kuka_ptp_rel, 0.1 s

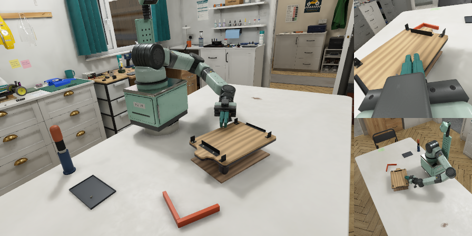R joints -93 103 -62 118 25 36 101, 367 -14 112, 34 -91 -24, -94 -35 0, 6. Camera 717 -763 517, -57 71 -41, 80 59 -8

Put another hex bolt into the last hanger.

PTP_REL {A1 2.58, A2 -3.06, A3 -1.35, A4 0.38, A5 -0.29, A6 0.44, A7 -1.93}
GRIP(0.0)
